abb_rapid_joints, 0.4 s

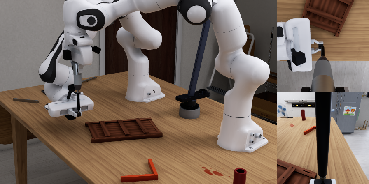R joints 26 39 -14 118 103 82 26, 580 -54 107, 0 99 -17, 100 0 0, 2. L joints 4 26 40 93 -17 69 48, 581 -43 309, -2 0 -100, 0 100 0, 32. Camera 1359 1529 774, -54 -78 -31, -83 56 2
T_ROB_R: MoveAbsJ [26.1,38.5,-13.5,117.6,103.1,82.1,26.0], vmax, fine, tool0;
T_ROB_R: g_MoveTo 1.8;
T_ROB_L: MoveAbsJ [4.3,25.9,40.0,92.8,-17.0,68.6,47.9], vmax, fine, tool0;
T_ROB_L: g_MoveTo 32.3;

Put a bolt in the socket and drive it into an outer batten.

T_ROB_R: g_MoveTo 0.0;
T_ROB_L: MoveAbsJ [4.4,26.2,39.8,93.4,-17.2,67.8,48.1], vmax, fine, tool0;
T_ROB_L: g_MoveTo 0.4;
